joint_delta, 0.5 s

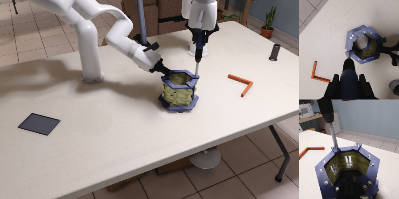R joints 92 -33 -64 166 -171 40 151, 378 -67 916, 73 58 -35, 59 -80 -11, 0. L joints 20 4 16 96 -1 80 -7, 467 42 1090, 0 0 -100, -68 -73 0, 34. Camera 1307 -566 1572, -72 33 -62, 42 91 0

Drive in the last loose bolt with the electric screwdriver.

R506508492501501496505501 L499481500501505518499466
